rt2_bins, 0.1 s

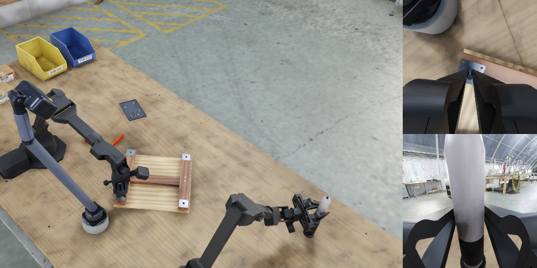R 594 -651 159, 79 -62 0, -62 -79 0, 32. L 130 0 63, 0 -1 -100, 59 81 -1, 7. Camera -453 -778 1339, 59 43 -69, 66 -74 10

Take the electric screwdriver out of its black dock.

0 128 128 128 128 128 128 171 128 128 127 128 128 128 255
